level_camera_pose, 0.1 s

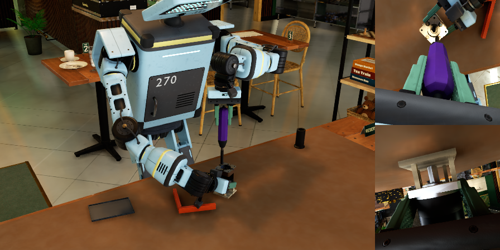R 135 824 1341, 51 43 74, -82 0 57, 60. L 121 585 1356, 0 100 -2, -100 0 -2, 32. Camera 870, 0 40 91, 100 1 0
R534706585551543574418500557060 L530646589500600498400500498032

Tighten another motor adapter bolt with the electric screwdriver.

R534706585551544574418500557054 L534645589500600498400500498026
